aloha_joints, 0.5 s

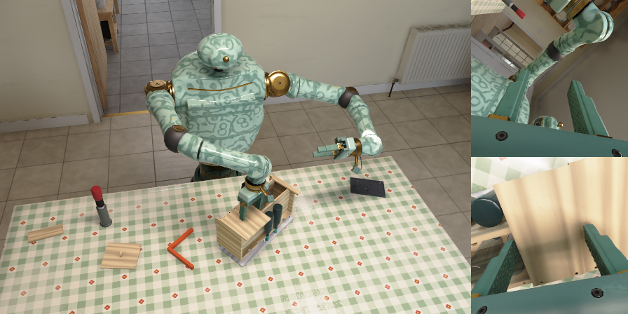R joints 104 -4 -100 62 -119 104 -3, 549 34 189, 6 -9 -99, 57 -81 11, 75. L joints 45 77 -40 92 -39 95 -1, 436 310 332, 0 -100 0, 50 0 86, 44. Torso joints 289. Base. Camera 1484 -218 1318, -73 15 -67, 19 98 1
[0.793, 1.349, -0.698, 1.614, -0.673, 1.656, -0.022, 0.40, 1.810, -0.062, -1.751, 1.078, -2.076, 1.820, -0.054, 0.68, 0.289, 0.000, 0.000, 0.000]

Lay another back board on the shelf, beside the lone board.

[0.793, 1.350, -0.698, 1.615, -0.674, 1.655, -0.020, 0.40, 1.837, -0.055, -1.746, 1.091, -2.064, 1.838, -0.068, 0.68, 0.289, 0.000, 0.000, 0.000]
